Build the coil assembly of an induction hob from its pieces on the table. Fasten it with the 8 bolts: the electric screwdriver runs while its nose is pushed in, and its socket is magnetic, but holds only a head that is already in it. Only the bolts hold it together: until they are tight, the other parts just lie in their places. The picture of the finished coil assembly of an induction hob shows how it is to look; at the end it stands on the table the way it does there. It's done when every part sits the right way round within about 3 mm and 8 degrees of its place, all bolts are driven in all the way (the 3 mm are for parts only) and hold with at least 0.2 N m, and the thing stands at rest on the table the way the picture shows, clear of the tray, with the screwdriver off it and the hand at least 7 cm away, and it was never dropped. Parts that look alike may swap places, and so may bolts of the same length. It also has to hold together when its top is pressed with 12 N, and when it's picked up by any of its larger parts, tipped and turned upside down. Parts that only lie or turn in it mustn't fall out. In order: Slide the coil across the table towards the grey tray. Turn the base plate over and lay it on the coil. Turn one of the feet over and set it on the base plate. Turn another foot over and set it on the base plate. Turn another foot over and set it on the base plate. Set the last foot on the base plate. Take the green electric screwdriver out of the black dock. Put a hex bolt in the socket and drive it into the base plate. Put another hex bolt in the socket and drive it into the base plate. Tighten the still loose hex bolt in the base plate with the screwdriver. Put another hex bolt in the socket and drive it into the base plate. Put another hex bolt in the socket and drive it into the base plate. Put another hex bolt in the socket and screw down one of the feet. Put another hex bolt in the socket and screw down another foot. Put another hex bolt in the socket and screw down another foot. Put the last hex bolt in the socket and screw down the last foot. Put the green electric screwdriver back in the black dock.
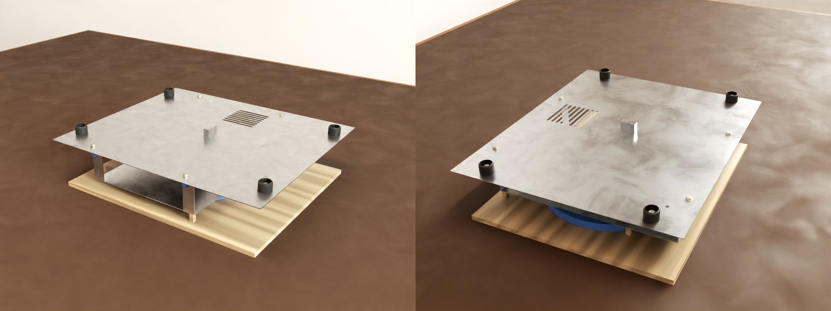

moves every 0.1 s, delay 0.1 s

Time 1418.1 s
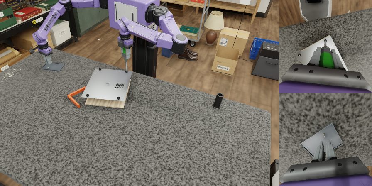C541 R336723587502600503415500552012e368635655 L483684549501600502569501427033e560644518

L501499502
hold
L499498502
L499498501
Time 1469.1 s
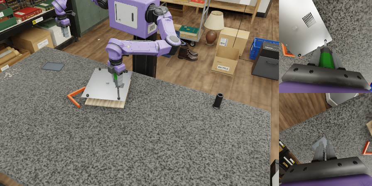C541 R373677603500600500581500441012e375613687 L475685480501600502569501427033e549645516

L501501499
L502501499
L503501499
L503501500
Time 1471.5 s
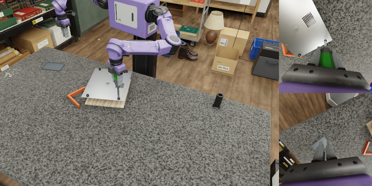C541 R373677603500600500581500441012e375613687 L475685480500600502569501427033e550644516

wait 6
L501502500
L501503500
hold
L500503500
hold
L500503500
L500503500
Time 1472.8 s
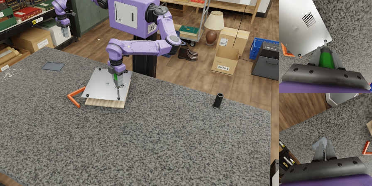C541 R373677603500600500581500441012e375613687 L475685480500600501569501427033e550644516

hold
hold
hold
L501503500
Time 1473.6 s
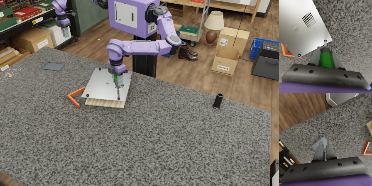C541 R373677603500600500581500441012e375614687 L476685480500600501569501427033e550645516

hold
hold
L501503500
hold
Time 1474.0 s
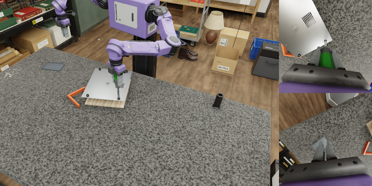C541 R373677603500600500581500441012e375614687 L475686480500600501569501427033e549646516

hold
hold
L500503500
hold
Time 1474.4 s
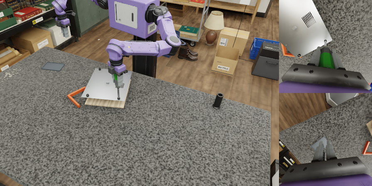C541 R373677603500600500581500441012e375614687 L476686480500600501569501427033e550646516

L500503499
hold
hold
L500503500
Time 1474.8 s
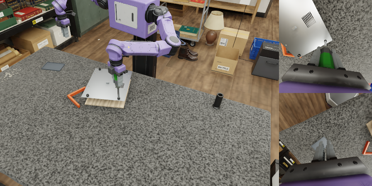C541 R373677603500600500581500441012e375614687 L475686480500600502569501427033e549646516

hold
hold
hold
L500503500
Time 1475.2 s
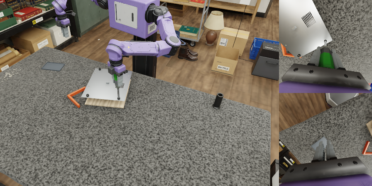C541 R373677603500600500581500441012e375614687 L475686480501600501569501427033e549646516

hold
L501503500
hold
hold
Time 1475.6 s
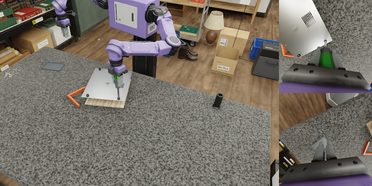C541 R373677603500600500581500441012e375614687 L475686480501600501569501427033e549646516

hold
L501503499
hold
L500503499
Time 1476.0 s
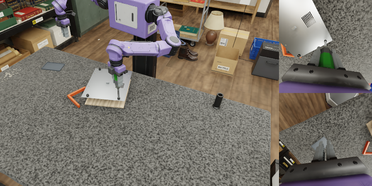C541 R373677603500600500581500441012e375614687 L476686480500600501569501427033e550646516

hold
L500503499
hold
hold
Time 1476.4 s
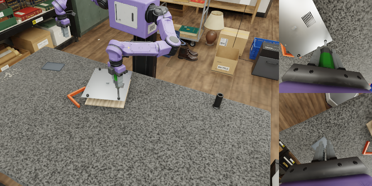C541 R373677604500600500581500441012e375614687 L475686480500600502569501428033e549646516

hold
L500503500
hold
hold
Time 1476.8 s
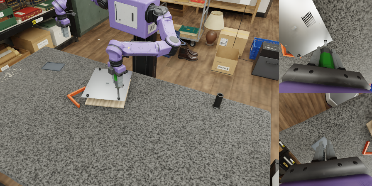C541 R373677603500600500581500441012e375614687 L475686480500600502569501427033e549646516

hold
hold
hold
hold
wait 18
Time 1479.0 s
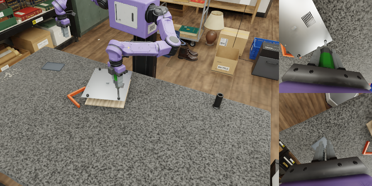C541 R373677603500600500581500441012e375614687 L475687480501600502569501427033e549646516

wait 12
L501500499
L501497499
L501493499
L500488499
L499481499
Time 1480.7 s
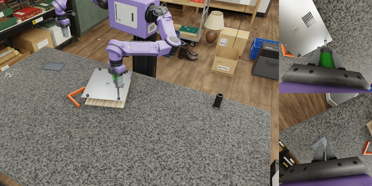C541 R373677603500600500581500441012e375614687 L475686480500600502569501427033e549645516

L498474499
L498474500
L498476499e495491498
L499483499
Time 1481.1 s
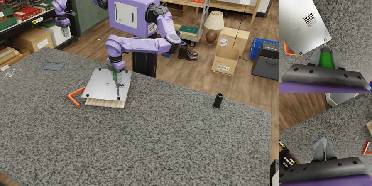C541 R373677603500600500581500441012e375614687 L475679479501600502569501427033e548641515

hold
hold
hold
hold
hold
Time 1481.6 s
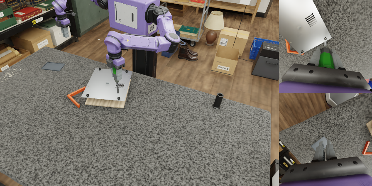C541 R373677603500600500581500441012e375614687 L475675479501600502569501427033e547640515

hold
hold
hold
hold
hold
hold
L500498500
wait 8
L502499501
L508498501500499500500
L516497501500497500500
L527495501500495500500
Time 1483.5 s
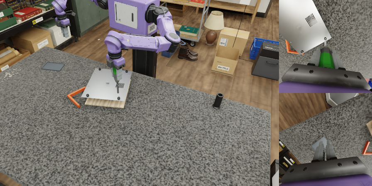C541 R373677603500600500581500441012e375614687 L475675479501600502569501427033e548640515

L538494502500493500500
L550493502500491500500e545495512
L560493502500489500500
L566493503500488500500
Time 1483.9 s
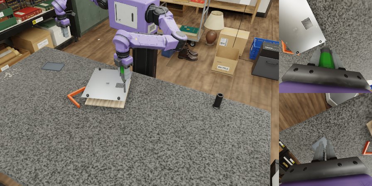C541 R373677603500600500581500441012e375614687 L487673479500600501574500433033e559638517

L568493504501487500500
L568493504501487500500
L568493504501487499500
L568493503500488499500
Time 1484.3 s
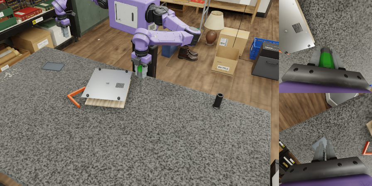C541 R373677603500600500581500441012e375613687 L510671480500600501583501445033e579634525

L568493503500488499500
L568492503501488500500
L568492503501487500500
L568492503501487500500
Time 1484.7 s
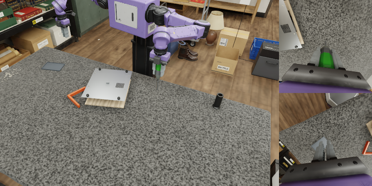C541 R373677603500600500581500441012e375613687 L531670480500600501590500456033e593629538

L568493503500487499500e524485537
L568494502500487499500
L568496501500487499500
L568499502500487500500
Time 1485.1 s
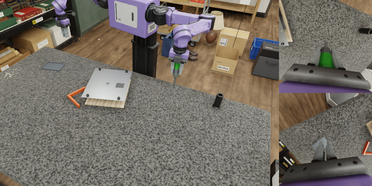C541 R373677603500600500581500441012e375613687 L557667481500600502596501472033e603624551

L568501502500487500500e511492528
L568500502500487500500
L568499502500488499500
L568498502500488499500
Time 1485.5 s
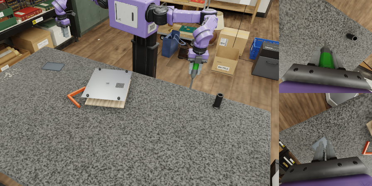C541 R373677603500600500581500441012e375613687 L581668481499600502599501488033e607621561

L568498502500488499500
L567498502500487500500
L564498501499488500500
L557498501499489499500
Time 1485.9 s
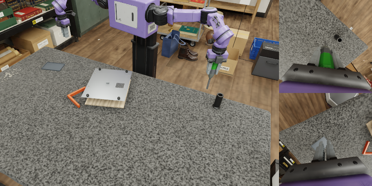C541 R373677603500600500581500441012e375613687 L605667481499600502600501503033e608621564

L548499501500491499500
L535499502500494499500
L523499502500496499500
hold
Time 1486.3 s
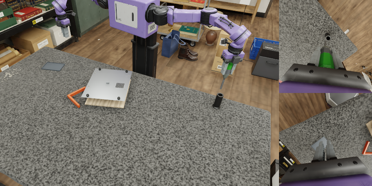C541 R373677603500600500581500441012e375613687 L623667482498600502599501515033e608621563

L504498501
hold
hold
hold
hold
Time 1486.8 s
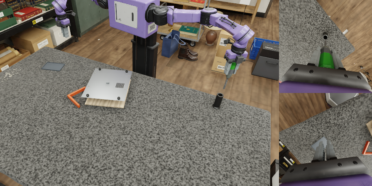C541 R373677603500600500581500441012e375613687 L626667482499600501599500516033e608622563

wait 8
L500499500
L499506502
L499514504
L499523506
L499527507
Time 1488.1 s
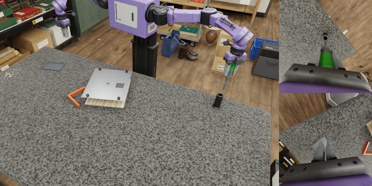C541 R373677603500600500581500441012e375613687 L626670483500600501599500516033e608622564

L499530505
L499530503
L500530501
L500530500
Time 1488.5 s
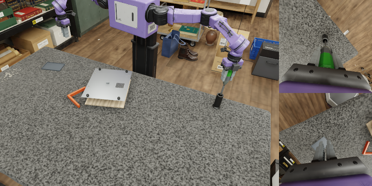C541 R373677603500600500581500441012e375613687 L626681484499600501599500516033e609623566

L500530500
L500529500
L499527500
L499526500
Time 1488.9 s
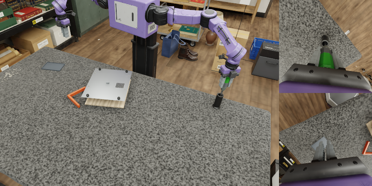C541 R373677603500600500581500441012e375613687 L626691484499600502599500516033e609625565

L499522500
L499517500
L499511500
L499507501
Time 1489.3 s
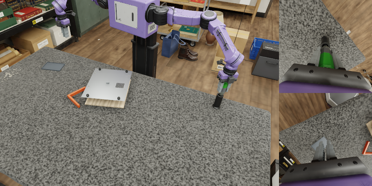C541 R373677603500600500581500441012e375613687 L626701484499600501599500516033e608627564

L499504501
L500503501
L500503500
L500503500
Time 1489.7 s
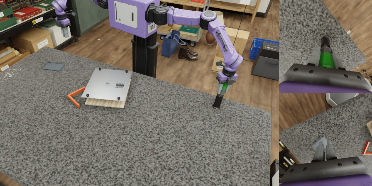C541 R373677603500600500581500441012e375613687 L626702484499600501599500516033e608627563

hold
hold
hold
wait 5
L501501499500499500523
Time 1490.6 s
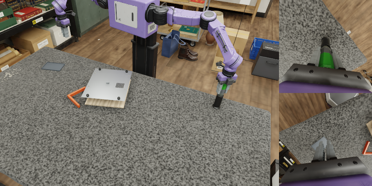C541 R373677603500600500581500441012e375613687 L626703484499600502599501516033e608627563

hold
hold
L500501500
hold
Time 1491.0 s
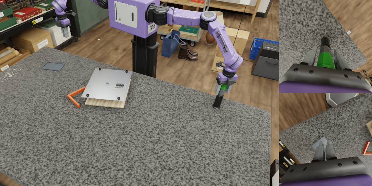C541 R373677603500600500581500441012e375613687 L626703484499600502599501517056e608627563

hold
hold
L500495500
L500488500
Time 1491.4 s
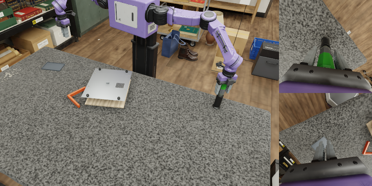C541 R373677603500600500581500441012e375613687 L626703484499600502598500517056e608627563

L499478500
L499469500
L499460500
L499453500e501496506
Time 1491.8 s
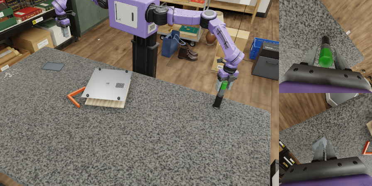C541 R373677603500600500581500441012e375613687 L626695484499600501599501517056e608626564

L499451500
L500453500
L501459499
L501467499
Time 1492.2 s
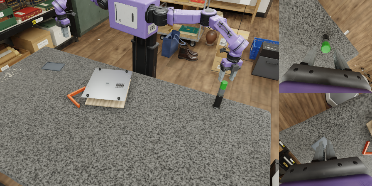C541 R373677603500600500581500441012e375614687 L625679484499600501599500517056e609624566

L500479499
L500490500
hold
hold
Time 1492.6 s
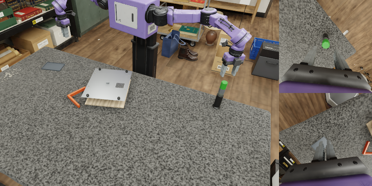C541 R373677603500600500581500441012e375614687 L625672484499600501599501517056e608622565

hold
hold
hold
hold
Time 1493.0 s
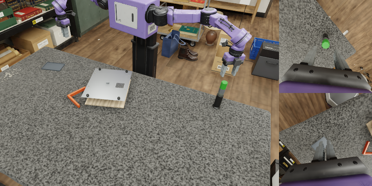C541 R373677603500600500581500441012e375614687 L626672484499600502599501517056e608622565

hold
hold
hold
hold
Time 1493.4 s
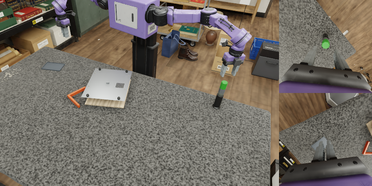C541 R373677603500600500581500441012e375614687 L626672484499600502599501517056e608622565

done
